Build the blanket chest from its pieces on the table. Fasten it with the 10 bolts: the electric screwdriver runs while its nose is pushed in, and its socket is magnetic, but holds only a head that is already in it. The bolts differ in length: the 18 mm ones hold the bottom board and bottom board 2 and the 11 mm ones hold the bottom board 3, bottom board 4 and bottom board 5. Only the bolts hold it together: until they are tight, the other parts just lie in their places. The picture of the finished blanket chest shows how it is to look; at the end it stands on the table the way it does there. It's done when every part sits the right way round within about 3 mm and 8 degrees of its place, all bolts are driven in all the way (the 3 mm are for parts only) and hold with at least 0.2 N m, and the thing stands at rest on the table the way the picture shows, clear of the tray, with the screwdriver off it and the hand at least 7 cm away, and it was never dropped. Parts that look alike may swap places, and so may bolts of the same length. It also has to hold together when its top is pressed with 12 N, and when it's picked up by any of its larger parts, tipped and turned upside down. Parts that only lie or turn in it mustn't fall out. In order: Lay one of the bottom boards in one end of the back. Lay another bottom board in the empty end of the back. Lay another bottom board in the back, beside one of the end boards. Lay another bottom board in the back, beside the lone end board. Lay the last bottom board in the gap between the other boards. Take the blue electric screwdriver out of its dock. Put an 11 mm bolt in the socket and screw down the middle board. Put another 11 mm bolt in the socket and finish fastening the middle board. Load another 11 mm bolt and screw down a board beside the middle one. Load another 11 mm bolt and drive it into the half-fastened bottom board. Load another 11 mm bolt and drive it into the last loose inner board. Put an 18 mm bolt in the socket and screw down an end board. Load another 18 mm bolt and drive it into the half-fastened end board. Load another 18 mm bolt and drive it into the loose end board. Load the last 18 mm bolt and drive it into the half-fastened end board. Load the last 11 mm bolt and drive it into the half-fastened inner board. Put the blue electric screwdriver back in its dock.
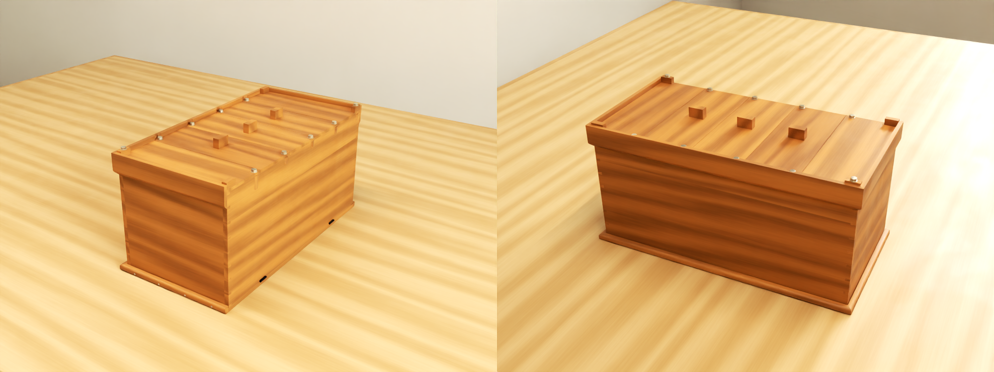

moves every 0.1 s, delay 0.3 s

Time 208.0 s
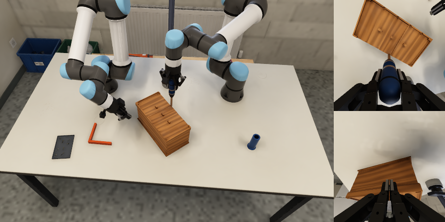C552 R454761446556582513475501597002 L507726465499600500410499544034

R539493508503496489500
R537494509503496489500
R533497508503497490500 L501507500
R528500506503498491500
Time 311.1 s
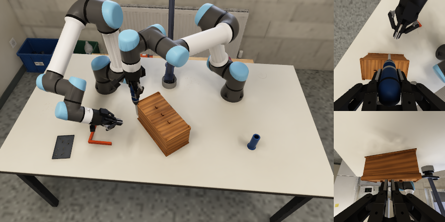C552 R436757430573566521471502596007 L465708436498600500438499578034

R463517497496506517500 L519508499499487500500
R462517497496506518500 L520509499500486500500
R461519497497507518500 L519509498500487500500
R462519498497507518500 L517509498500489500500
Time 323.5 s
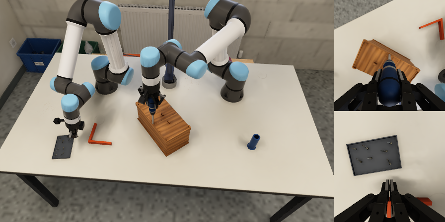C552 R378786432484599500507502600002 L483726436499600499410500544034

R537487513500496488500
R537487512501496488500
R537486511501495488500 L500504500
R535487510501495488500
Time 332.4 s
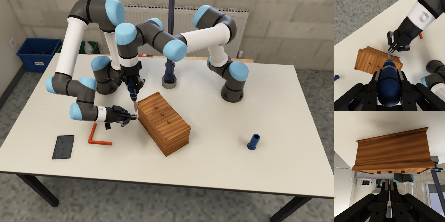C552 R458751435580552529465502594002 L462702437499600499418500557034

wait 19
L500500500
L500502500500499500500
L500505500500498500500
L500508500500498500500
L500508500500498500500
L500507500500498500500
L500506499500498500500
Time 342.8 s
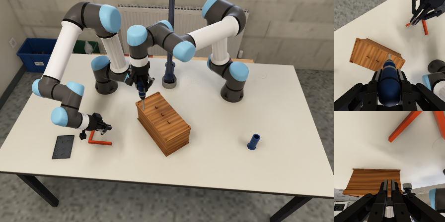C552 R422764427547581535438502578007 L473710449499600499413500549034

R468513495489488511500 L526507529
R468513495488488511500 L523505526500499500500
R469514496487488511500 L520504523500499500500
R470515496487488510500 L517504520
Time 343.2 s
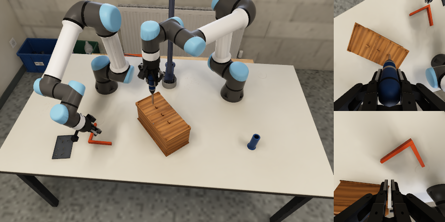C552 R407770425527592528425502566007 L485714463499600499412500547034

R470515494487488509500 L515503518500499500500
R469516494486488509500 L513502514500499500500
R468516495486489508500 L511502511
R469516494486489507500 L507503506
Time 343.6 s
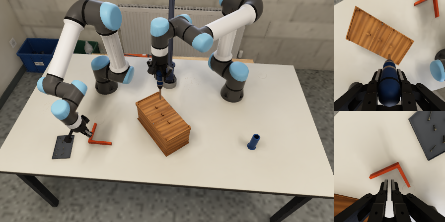C552 R394776423511598514414502551007 L493716472499600499411500546034

R468515493485488507500 L503501503
R469514493485488506500 L501501501
R470514493485489505500
R470514494485489505500
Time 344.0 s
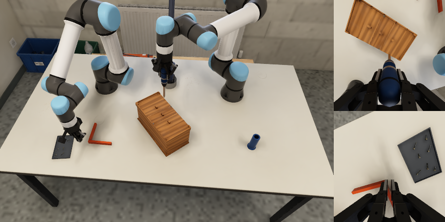C552 R380783420500600495407502536007 L497718477499600499411500545034

R471514495485488504500
R474513496486489503500
R478512497488492502500
R484508499491494501500
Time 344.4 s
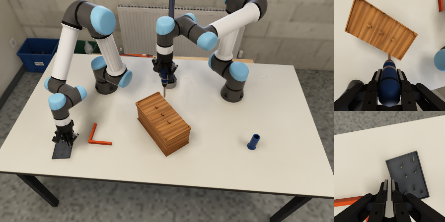C552 R367789417496596473402501519007 L497718477499600499411500545034

R490504500494496501500
R495502500
hold
hold
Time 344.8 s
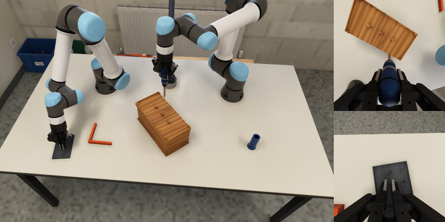C552 R358793416498591458400501507007 L497718477499600499411500545034

hold
hold
hold
hold
hold
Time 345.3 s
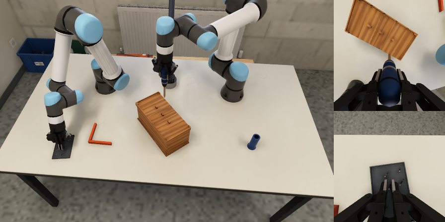C552 R357793416497590457400500506007 L497718477499600499411500545034

hold
hold
hold
hold
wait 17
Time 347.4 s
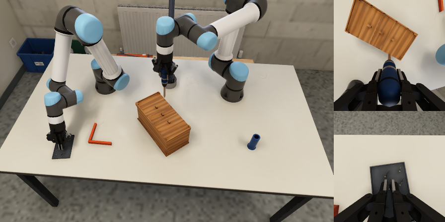C552 R357793416497590457400500506007 L497718477499600499411500545034

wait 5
L501501500
R500502501 L501503501
R500503501 L500505502
R500503500 L500505502
R500502500 L501505502
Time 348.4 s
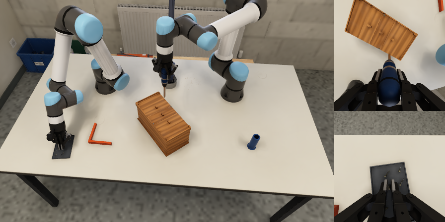C552 R357793416497590457400500506007 L498719477499600499411500545034

R500502501 L501504501
R500502501500501500500 L500503501
R500502500 L500503501
R500502500 L500502501
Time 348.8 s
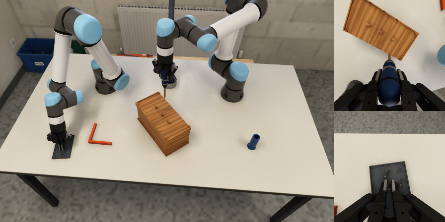C552 R357794416497590457400500506007 L498721478499600499411500545034

R500503500 L501502500
R500503500
R501502500 L500501499
R501502500 L499500500
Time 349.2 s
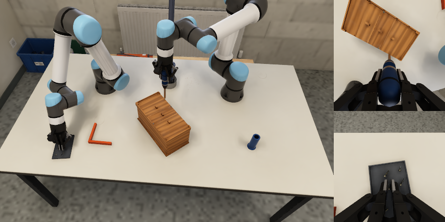C552 R357795416497590457400500507007 L498723478499600499411500545034

R500503500 L500501500
R500503500
L500500499
L499500500
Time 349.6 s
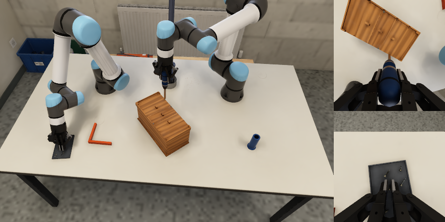C552 R357797416497590457400500507007 L498724478499600499411500545034

hold
L500500501
hold
hold
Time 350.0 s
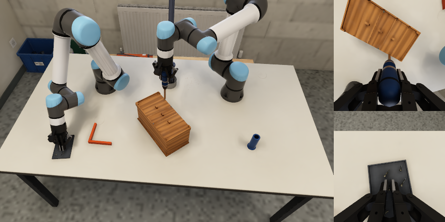C552 R357797416497590457400500507007 L498724478499600499411500545034

L499499500
hold
L500500499
L501500499
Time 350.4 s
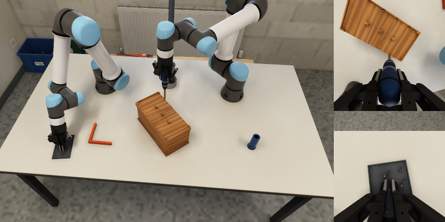C552 R357797416497590457400500507007 L498724478499600499411500545034

L501499500
hold
hold
hold
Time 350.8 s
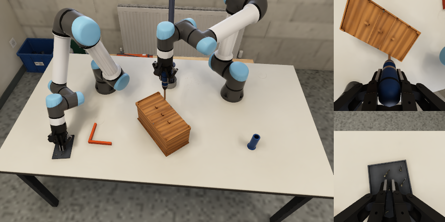C552 R357797416497590457400500507007 L498724478499600499411500545034

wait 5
R500501499500500500495
L500500500
hold
R500501500
hold
L500500500
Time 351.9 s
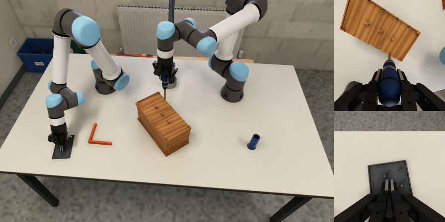C552 R357797416497590457400500507002 L498725478499600499411500545034

R500500500 L500501500
R501496500 L500501500
R501491500 L500501500
R500488500
R500489500
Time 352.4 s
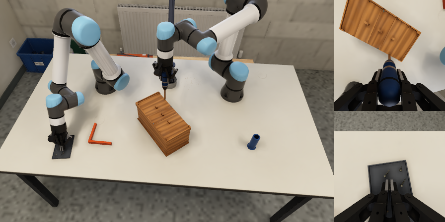C552 R358796416497590457400500507002 L498725478499600499411500545034

R500493500
hold
hold
hold
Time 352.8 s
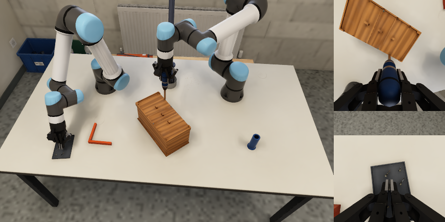C552 R358792416497590457400500507002 L498725478499600499411500545034

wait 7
R500499500
R502499500 L500501500
R504498501501501500500 L500503500
R507497503503502500500 L500505500
R511496503504503499500 L500506500
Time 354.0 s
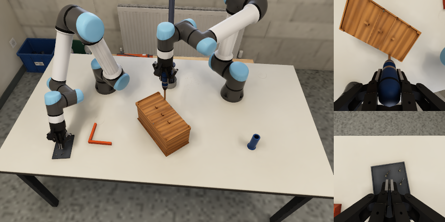C552 R358792416497590457400500507002 L498725478499600499411500545034

R516495504505505499500
R521493505506506499500
R525491508508506499500 L500504500
R528490510510507498500
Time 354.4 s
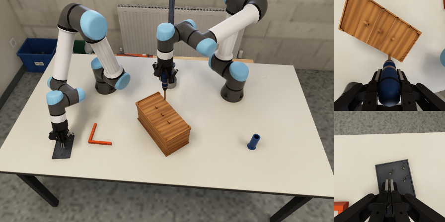C552 R362791417496592461401501511002 L498726478499600499411500545034

R532489511511508498500
R535488511511509497500
R537487511511510496500 L500503501
R537488511512510496500
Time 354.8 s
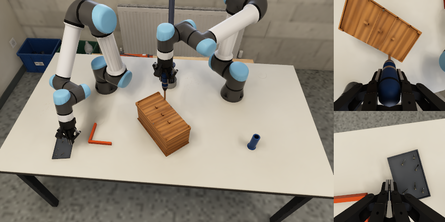C552 R375786422495597475403501523002 L498726478499600499411500545034

R537488512512509496500
R537487512511509495500
R537487511511510494500 L500504501
R538488509511510493500
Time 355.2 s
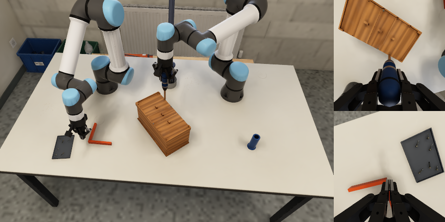C552 R391781427497600492407500537002 L498726478499600498411500545034

R539489509510509493500
R539488508510509493500 L501503500
R539488508510510492500
R539488509510510492500 L500504500
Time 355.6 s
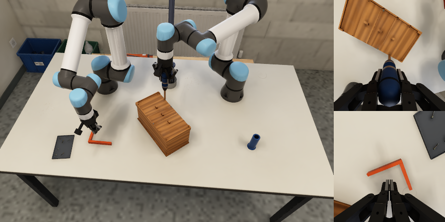C552 R407776432505600507414501550002 L498727478499600498411500545034

R540488510510510492500
R540487510510510491500 L500503500
R539488510509510490500
R539488509509510490500
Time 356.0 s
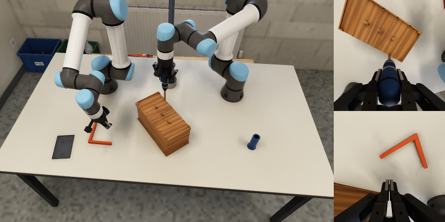C552 R423771436515597518421501561002 L498727478499600498411500545034

R539489510509510490500
R538489511508510490500
R539489510507510490500
R539488509507510490500 L501504500
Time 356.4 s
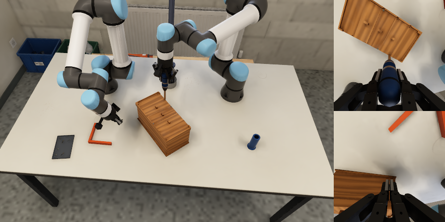C552 R442765441532591528432501573002 L498727478499600498411500545034

R540487510507510489500
R539487511506510489500
R538488510506510488500
R536489509506510488500
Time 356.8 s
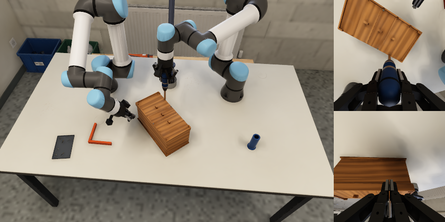C552 R459760446548582532444501583002 L498727478499600499411500545034

R534492508505509489500 L500504500
R531497507503509490500
R527501507503508491500
R522504506502506492500
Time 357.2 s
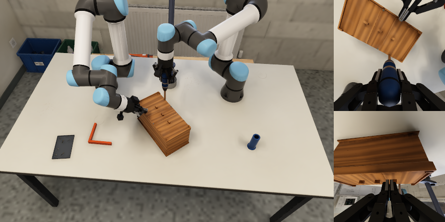C552 R474755451563571531455501590002 L498727478499600499411500545034

R515509502501504494500 L500504500
R509512500501503497500
R504511500
R501507499
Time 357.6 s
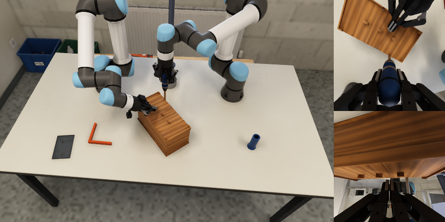C552 R484757454573563528463501593002 L498727478499600499411500545034

R500505499
R500504500
R500503500 L501505500
R500502500 L501507501
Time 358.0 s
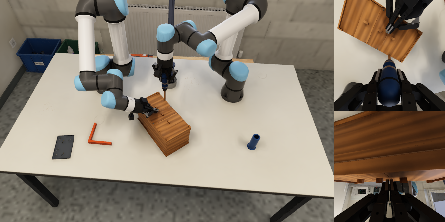C552 R485761453574562527465501594002 L498727478499600499411500545034

R499502500
hold
hold
hold
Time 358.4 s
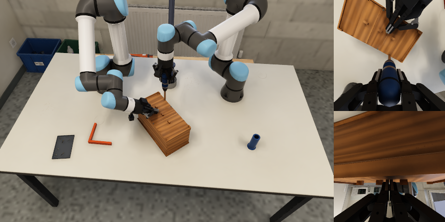C552 R485761454574562527465501594002 L498727478499600498411500545034

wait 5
L501503500
L501497500
R500502500 L500485499
L497474497
R500498500 L487470486500501500500
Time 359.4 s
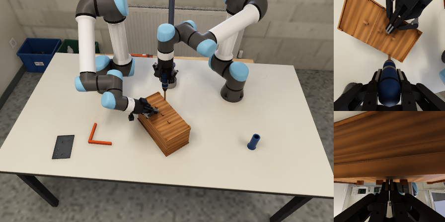C552 R485761454574561527465501594002 L498726478499600499411499545034

R500493500 L476476473500503500500
R495487495500500499500 L470482464501504499500
R486483489 L469484463500503500500
R477485484 L469484463500503500500
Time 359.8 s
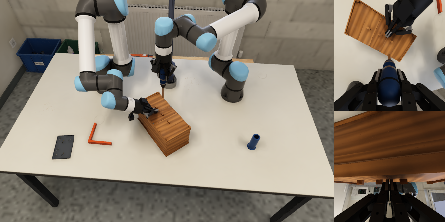C552 R485760454574562527465501594002 L493716472499600498412500547034

R471490482 L468483463500504500500
R468493479501500499500 L468484462500504501500
R467494477501500498500 L468484462500504501500
R468494477 L470486465500503500500
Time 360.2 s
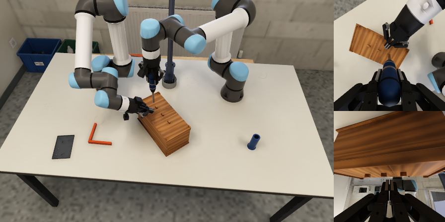C552 R476754447575561526465502594002 L479709455500600499414500551034

R471494478501499499500 L473489471500502500500
R477495484 L479491480499502501500
R484497490 L487495488
R492499495 L494497495
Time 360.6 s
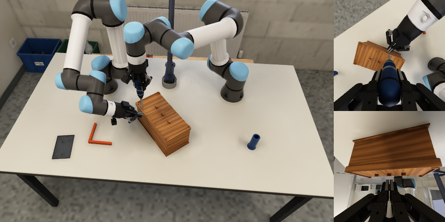C552 R463751438576559527466502594002 L466703440500600499417500555034

L498499498
hold
R500500500
hold
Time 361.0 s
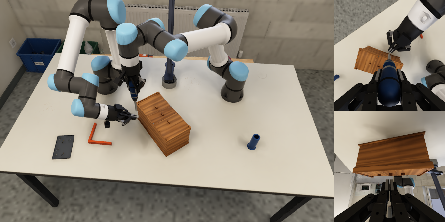C552 R458750435576559528465501594002 L463702437499600499417500556034

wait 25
L500499500500501500500
L500502499500504500500
L499506499500508500500
L499508499500509500500
L500507500500509500500
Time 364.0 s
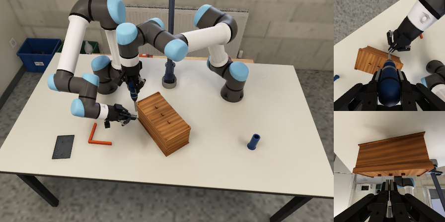C552 R458750435576559528465501594002 L463702437499600499418500557034

L500507499500508500500
L500506499500508500500
L500506499500507500500
L500505500500506500500
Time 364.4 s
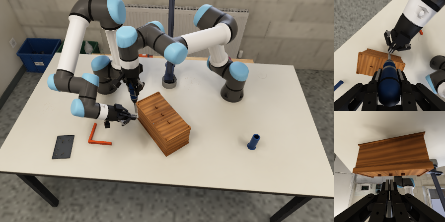C552 R458750435576559527465501594002 L463705437499600499427500568034

R500499500 L500503500500505500500
L500502500500504500500
L500502500500503500500
hold
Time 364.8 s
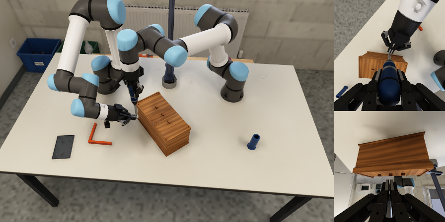C552 R458750435576559528465501594002 L463708436499600499434500575034

L500500500
L500500500
L500501500
L500501500
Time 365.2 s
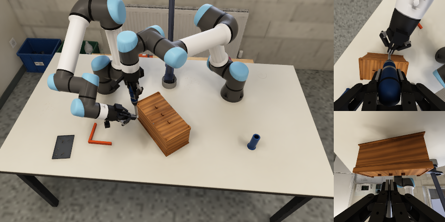C552 R458750435576559528465501594002 L463709436499600499436500577034

hold
hold
R500499500500500499500
hold
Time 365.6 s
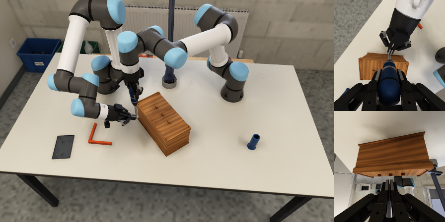C552 R458750435576559528465501594002 L463709436499600499436500577034

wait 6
L499500500
L499500499
hold
hold
L500498500499499500500
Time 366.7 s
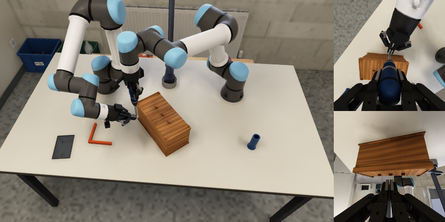C552 R458750435576559527465501594002 L462709436499600499436500577034

L500498500499496500500
L501498500500494500500
L501499500500493500500
hold
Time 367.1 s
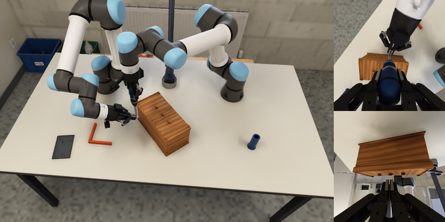C552 R458750435576559527465501594002 L462710436499600499436500577034

L500499501500503499500
L500499500500508499500
L500498500500510500500
L500498500500509500500
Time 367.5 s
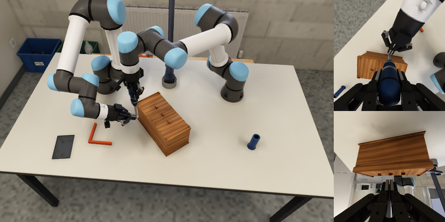C552 R458750435576559528465501594002 L462710436498600499430500572034

L500498500500508500500
L500499500500506500500
L500499500500501500500
L500499500500497500500
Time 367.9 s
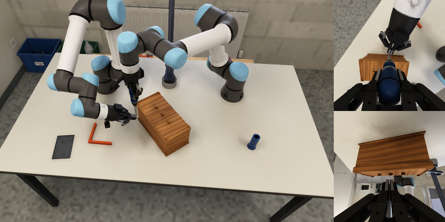C552 R458750435576559527465501594002 L462710436498600499441500581034

L500499500500497500500
L500499500500498500500
hold
L500498501
